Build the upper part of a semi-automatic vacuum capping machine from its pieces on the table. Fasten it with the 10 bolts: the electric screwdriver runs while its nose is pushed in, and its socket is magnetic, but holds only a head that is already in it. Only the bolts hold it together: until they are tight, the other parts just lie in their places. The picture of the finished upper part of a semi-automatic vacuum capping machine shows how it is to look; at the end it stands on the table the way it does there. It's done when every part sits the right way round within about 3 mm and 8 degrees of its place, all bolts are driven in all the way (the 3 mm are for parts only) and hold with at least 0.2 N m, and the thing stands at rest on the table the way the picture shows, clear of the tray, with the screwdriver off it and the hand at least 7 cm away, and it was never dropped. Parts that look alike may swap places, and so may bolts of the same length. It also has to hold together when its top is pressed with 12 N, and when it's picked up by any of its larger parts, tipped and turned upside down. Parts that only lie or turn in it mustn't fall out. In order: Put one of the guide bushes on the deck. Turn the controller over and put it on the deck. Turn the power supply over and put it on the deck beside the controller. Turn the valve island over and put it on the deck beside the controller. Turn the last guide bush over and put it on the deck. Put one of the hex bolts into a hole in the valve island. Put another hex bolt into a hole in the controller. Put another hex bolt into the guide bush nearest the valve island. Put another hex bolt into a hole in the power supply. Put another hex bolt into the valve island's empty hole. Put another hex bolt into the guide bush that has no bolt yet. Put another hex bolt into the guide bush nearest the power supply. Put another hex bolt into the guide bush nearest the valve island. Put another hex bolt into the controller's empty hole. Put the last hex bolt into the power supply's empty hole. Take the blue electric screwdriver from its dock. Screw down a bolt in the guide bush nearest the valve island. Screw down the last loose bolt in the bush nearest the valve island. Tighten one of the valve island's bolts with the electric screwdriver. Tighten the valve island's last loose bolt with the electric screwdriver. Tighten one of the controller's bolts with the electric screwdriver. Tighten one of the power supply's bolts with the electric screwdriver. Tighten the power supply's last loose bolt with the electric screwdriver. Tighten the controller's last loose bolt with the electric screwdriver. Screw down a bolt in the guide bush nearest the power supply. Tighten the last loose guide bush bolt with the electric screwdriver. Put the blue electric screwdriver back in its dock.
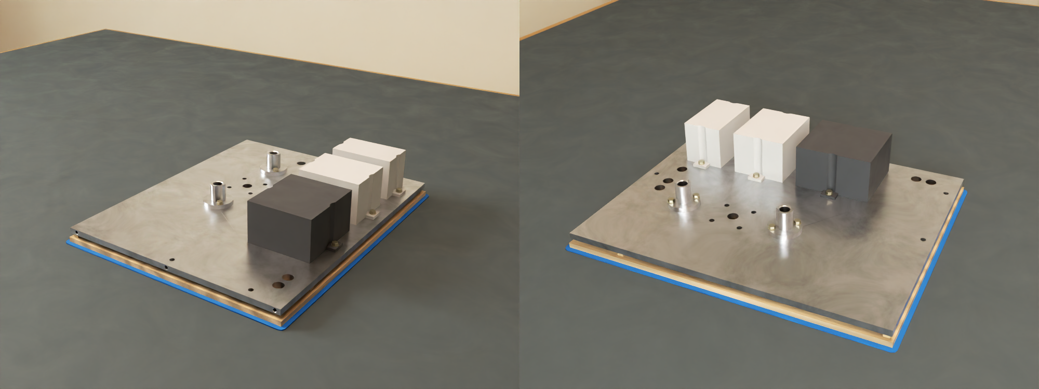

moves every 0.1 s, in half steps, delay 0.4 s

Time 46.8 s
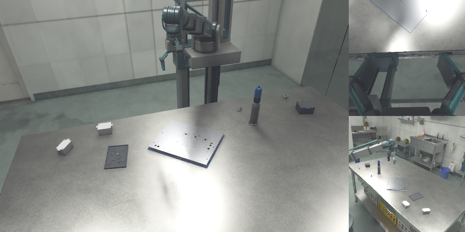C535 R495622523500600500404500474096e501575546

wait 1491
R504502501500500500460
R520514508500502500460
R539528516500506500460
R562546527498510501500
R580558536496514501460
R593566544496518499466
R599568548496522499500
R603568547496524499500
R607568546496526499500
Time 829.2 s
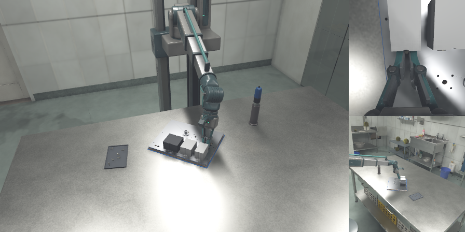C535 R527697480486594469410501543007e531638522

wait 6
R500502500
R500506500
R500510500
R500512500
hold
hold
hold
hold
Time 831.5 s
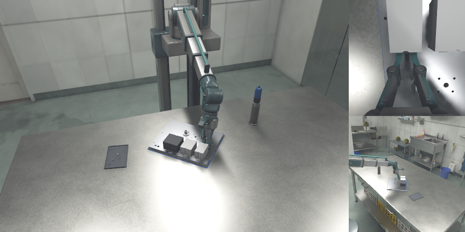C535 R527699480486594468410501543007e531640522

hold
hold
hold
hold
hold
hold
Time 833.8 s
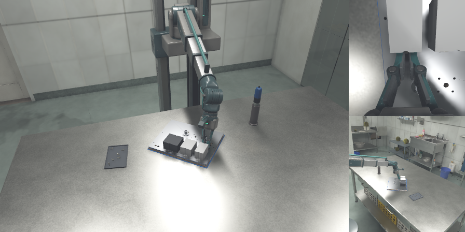C535 R527699480486594468410501543007e531640522

hold
hold
hold
hold
hold
hold
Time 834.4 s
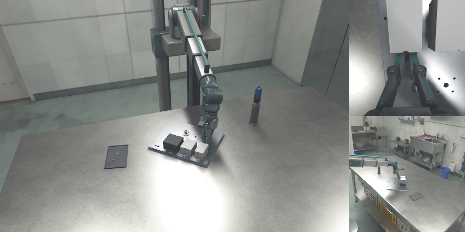C535 R527699480486594468410501543007e531640522

hold
hold
hold
hold
hold
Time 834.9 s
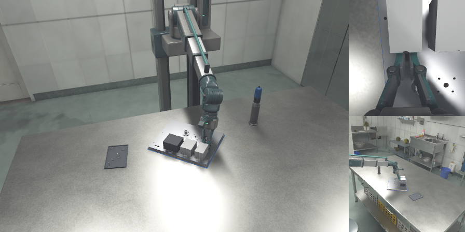C535 R527699480486594468410501543007e531640522

hold
hold
hold
hold
hold
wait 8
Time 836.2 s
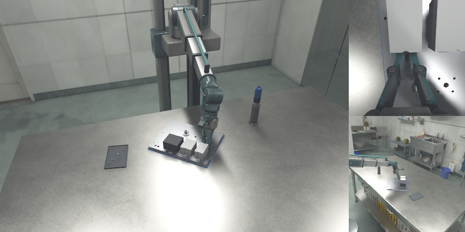C535 R527699480486594468410501543007e531640522

R500500500500500500505
hold
hold
hold
R499498503500500500512
R502480506501498502500
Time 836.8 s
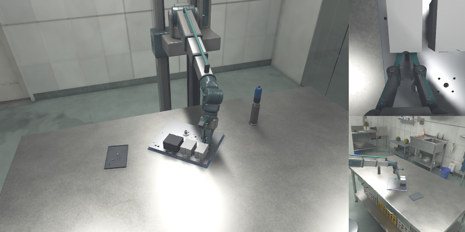C535 R527699480486594468410501543007e531640522

R501456515501496504500
R486432522503490509500
R464422529505484515500
R430424530510478522500
R400432530515474526500
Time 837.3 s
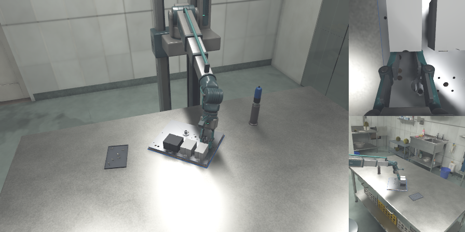C535 R527697480486594468409501542025e531638523

R383444521523474530500
R376456513527474531500
R379468506531474529500
R384474502533476527500
R387482499536476526500
